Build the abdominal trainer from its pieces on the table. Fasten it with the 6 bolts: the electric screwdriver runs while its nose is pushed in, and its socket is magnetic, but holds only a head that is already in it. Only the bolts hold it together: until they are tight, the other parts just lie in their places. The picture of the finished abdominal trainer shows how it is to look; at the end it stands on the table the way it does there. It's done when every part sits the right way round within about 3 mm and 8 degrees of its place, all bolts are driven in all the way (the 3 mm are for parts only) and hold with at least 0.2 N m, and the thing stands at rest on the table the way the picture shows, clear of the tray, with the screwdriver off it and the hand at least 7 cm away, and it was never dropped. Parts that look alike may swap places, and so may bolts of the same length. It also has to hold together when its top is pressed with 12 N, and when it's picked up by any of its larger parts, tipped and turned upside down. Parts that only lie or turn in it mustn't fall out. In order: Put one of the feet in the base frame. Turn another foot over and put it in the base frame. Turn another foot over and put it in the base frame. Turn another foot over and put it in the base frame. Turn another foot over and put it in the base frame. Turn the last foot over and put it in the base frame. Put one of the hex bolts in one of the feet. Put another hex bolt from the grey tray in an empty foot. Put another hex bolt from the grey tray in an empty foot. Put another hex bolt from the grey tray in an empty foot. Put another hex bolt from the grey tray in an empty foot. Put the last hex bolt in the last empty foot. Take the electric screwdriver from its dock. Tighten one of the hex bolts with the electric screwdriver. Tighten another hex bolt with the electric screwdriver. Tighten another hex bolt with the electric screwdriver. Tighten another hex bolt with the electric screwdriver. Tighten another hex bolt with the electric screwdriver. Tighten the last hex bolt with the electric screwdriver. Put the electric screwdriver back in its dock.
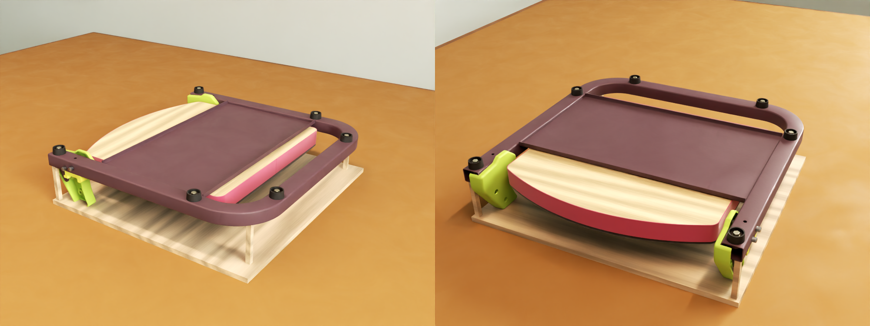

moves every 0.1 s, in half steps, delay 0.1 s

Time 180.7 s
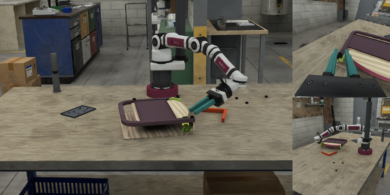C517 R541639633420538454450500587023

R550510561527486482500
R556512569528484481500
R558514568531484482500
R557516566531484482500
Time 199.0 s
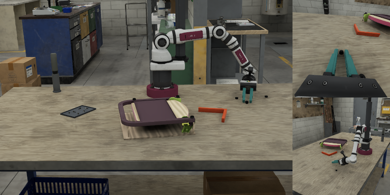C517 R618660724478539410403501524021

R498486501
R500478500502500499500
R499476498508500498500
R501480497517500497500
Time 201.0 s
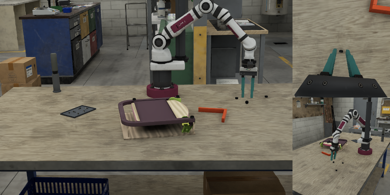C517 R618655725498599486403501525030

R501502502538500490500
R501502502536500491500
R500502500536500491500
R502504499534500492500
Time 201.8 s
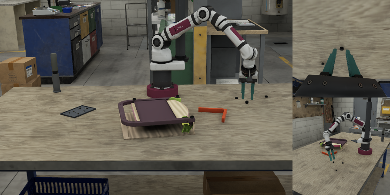C517 R619656726510593534404501526030

R500516500512500497500
R500516500508500498500
hold
hold
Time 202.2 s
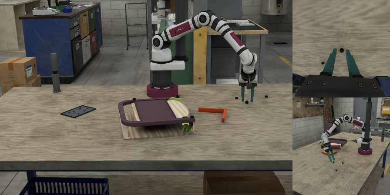C517 R619659726512590541403501526030

hold
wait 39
R500502500
R498506501500498500500
R498508501
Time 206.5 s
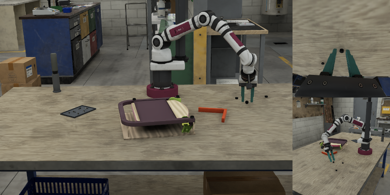C517 R619659726512590541403501526030

R500508500
R500506500
R500506500
R498506501
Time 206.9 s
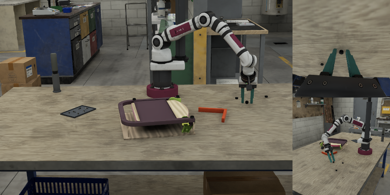C517 R618660726512590541403501525030

R499506498
R499504498
R500504500
R499504503
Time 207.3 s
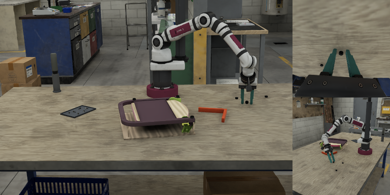C517 R618662726512590541403501525030

R499504503
R500504500
R500500500
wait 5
R500500500500500500482
hold
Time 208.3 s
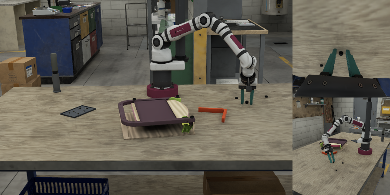C517 R618662726512590541403501525030

hold
hold
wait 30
R500496500
R500488500
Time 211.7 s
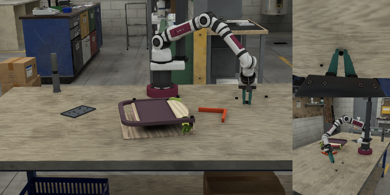C517 R618662726512590541403501525015

R495478496
R488470488497502502500
R474466476491504508500
R455466462485506511500
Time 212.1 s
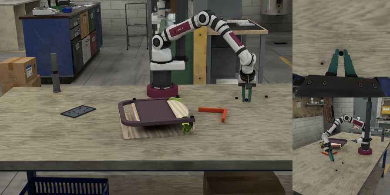C517 R617658725512591540403501526015

R437470447481508516500
R425474435476508519500
R419478429474510520500
R418480427473510521500
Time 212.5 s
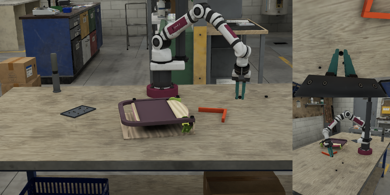C517 R605652715505596528405496531015

R417482425473510521500
R416480426473510521500
R411480427473512521500
R412482429471512522500
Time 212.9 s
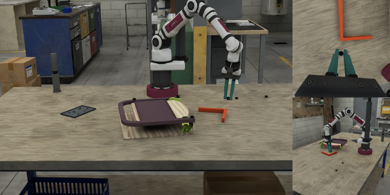C517 R588648699494599509409490540015

R411484431471510522500
R408486433471510522500
R407486432471510522500
R412486433471512522500
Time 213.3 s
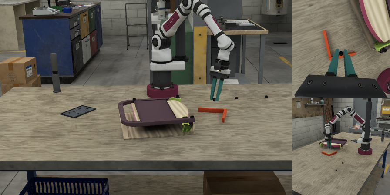C517 R569645685480598491414487549015

R414484432471512522500
R413482430471512522500
R413480430471510522500
R413478430471510522500
